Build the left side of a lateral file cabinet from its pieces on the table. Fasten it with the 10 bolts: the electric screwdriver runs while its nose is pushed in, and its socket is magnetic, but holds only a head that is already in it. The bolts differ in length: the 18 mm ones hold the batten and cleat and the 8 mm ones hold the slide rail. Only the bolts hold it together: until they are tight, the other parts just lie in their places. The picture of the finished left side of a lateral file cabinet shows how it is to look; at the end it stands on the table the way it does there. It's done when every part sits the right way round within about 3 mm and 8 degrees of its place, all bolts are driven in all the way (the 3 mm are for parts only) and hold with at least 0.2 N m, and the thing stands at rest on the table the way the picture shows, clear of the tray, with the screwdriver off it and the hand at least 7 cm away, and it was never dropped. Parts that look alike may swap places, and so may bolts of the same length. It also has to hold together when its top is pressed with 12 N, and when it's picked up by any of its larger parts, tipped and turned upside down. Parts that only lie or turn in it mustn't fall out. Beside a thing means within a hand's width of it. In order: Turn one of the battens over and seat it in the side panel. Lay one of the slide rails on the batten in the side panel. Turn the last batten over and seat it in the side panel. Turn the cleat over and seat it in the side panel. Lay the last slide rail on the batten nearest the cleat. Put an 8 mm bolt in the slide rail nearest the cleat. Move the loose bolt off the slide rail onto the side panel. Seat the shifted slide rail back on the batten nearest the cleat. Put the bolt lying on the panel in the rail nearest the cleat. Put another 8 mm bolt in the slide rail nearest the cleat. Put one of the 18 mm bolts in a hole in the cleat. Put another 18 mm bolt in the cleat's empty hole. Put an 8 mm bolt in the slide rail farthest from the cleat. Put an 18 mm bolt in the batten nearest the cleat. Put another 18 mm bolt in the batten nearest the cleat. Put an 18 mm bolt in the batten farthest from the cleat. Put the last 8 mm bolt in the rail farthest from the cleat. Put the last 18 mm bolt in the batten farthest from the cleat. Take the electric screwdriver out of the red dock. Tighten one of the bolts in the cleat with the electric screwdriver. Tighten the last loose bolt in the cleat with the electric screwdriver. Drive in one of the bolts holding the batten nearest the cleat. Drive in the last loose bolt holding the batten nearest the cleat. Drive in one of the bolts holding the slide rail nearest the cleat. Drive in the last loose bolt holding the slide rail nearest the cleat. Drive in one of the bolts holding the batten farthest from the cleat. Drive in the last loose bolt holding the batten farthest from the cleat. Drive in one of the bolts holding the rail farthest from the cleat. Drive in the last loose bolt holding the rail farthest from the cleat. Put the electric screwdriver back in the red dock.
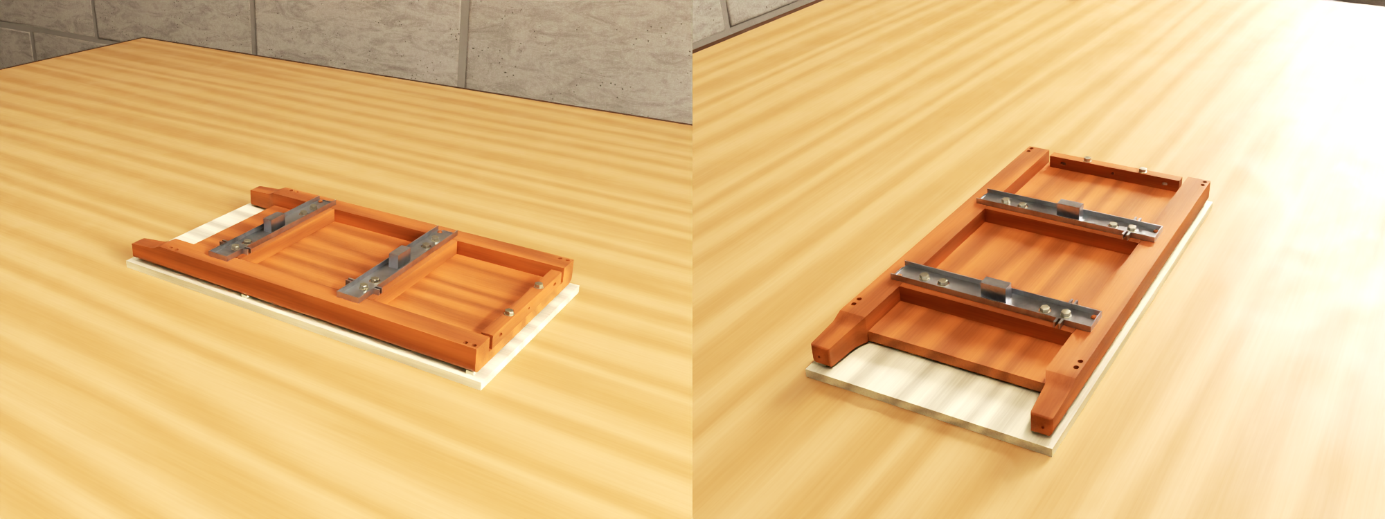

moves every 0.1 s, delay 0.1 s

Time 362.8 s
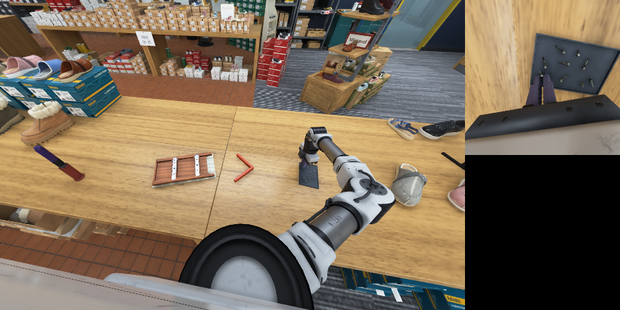C550 R597675378508600501511500401006e580592291 E509550

R471472496497499505500
R461476495496498507500
R452483494495498509500
R447490493494498510500
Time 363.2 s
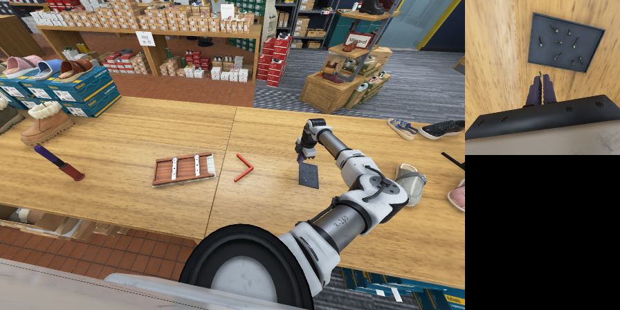C550 R586665377502600497513497401006e582587290 E509550

R444496493494497510500
R443498493495497511500
R443497494495498511500
R443496494495498511500
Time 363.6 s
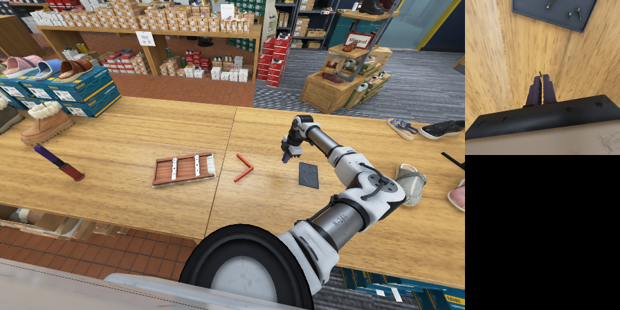C550 R564662374488599490518492402006e581587291 E509550

R442497494495497511500e493513510
R442497494495497511500
R444496493495498511500
R445496493495498511500
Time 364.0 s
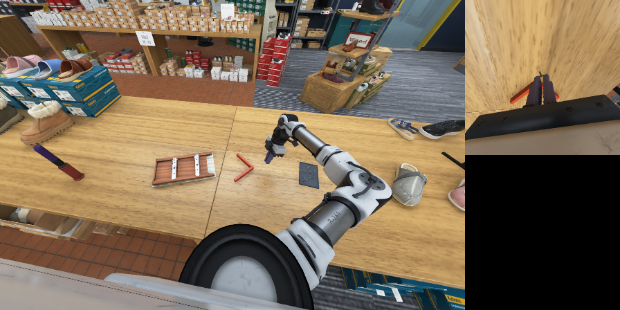C550 R542659371474595482523488403006e580590295 E509550

R446497493495498511500
R445499494495497511500
R444500495496498511500
R444501494496498511500
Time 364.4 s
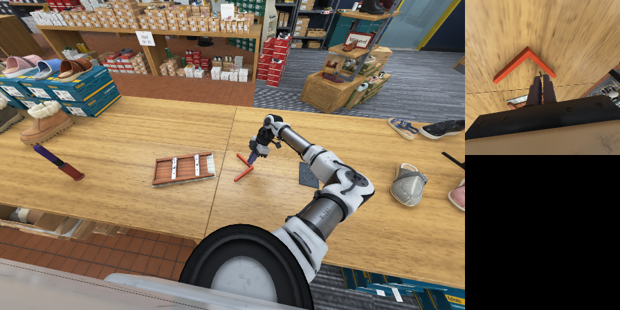C550 R522657369463590476527486405006e576594300 E509550

R444502493496498511500
R444502493496498511500
R443502493496498511500
R442502493496498511500
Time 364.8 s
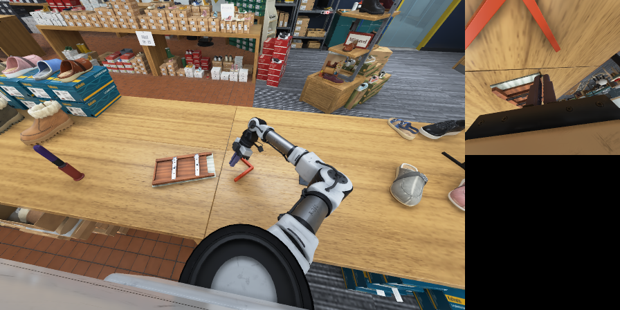C550 R499658366450581469533485407006e569602305 E509550

R442501493497498511500
R443501493497499511500
R445503493496499511500
R446504493496499511500
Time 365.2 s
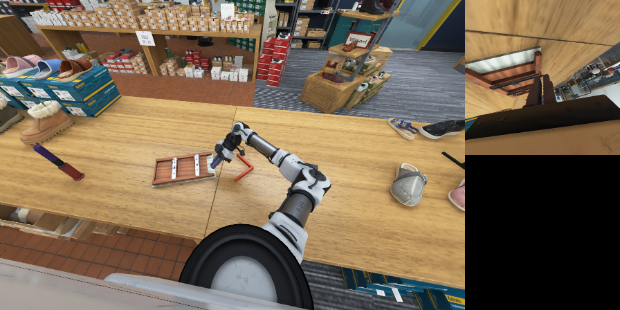C550 R472658363439570463538485409006e560609311 E509550

R446503493497498511500
R446502494497498511500
R445502495497499512500
R446503495497500511500
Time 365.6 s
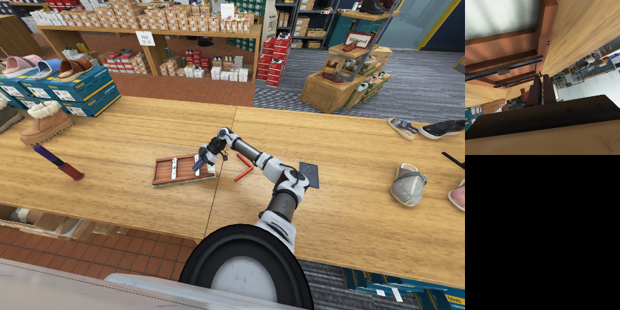C550 R450659360430557458543487411006e549617316 E509550

R448503494497500511500
R457506495498499509500
R469509497498500506500
R482510498499500503500
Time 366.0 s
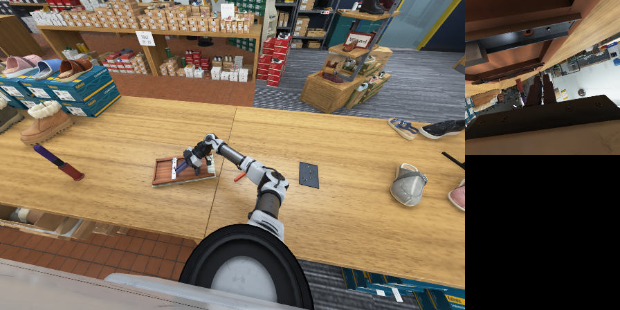C550 R429661358423544455546490412006e535625318 E509550

R492508499
R498504500
hold
hold
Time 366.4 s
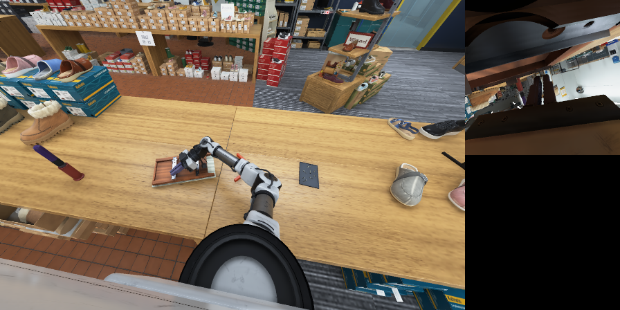C550 R424664357422542454546490412006e531627319 E509550

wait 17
R500501500
hold
R499502499
R499503499
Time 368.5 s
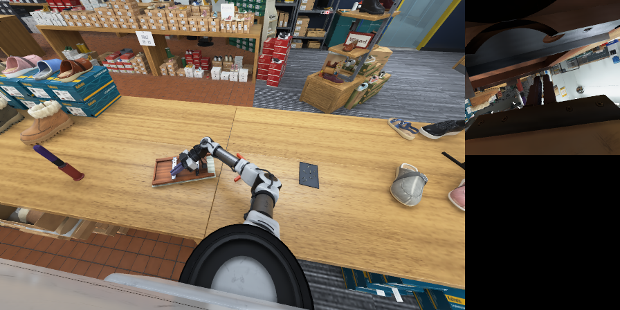C550 R424664357422542454546490412006e531627319 E509550

hold
R500502500
R500503500
hold
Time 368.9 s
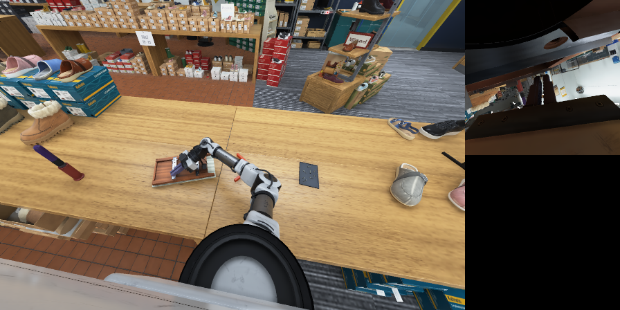C550 R424665357422542454546490412006e531627318 E509550

R500505500500500500500
hold
hold
hold
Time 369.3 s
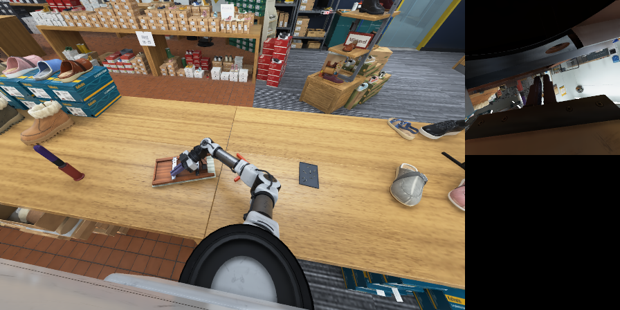C550 R424665357421541454546491412006e531628318 E509550

hold
hold
hold
hold
